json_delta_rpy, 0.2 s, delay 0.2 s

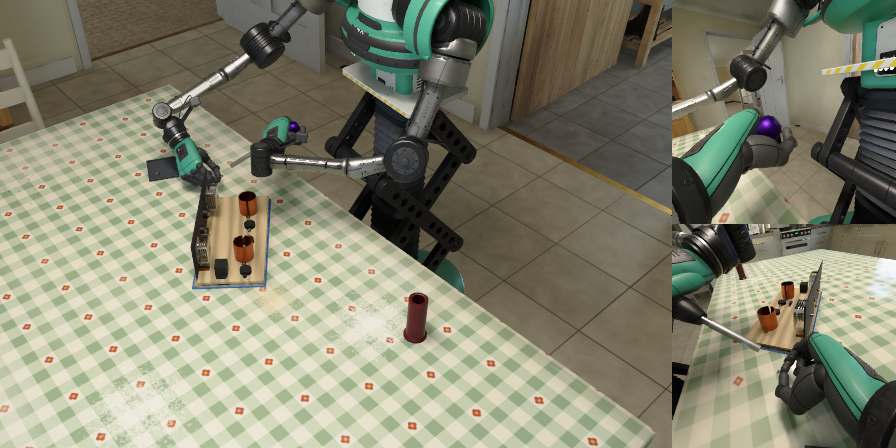R 433 -161 26, -58 34 -74, 50 86 0, 0, tips 17 38 106, 19 51 108, 6 44 68, -10 41 60, -22 40 55. L 236 -77 121, -71 -21 -67, 25 82 -52, 0, tips 35 -64 103, 20 -37 69, 6 -36 69, -9 -31 64, -22 -30 62. Base. Camera 989 1219 1069, -43 -64 -63, -83 56 -1

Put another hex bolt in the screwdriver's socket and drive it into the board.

{"left": {"position": {"x": 6.5, "y": -5.4, "z": -7.9}, "ring": {"ring_x": 0.2, "ring_y": -0.2, "ring_z": 1.1}}}
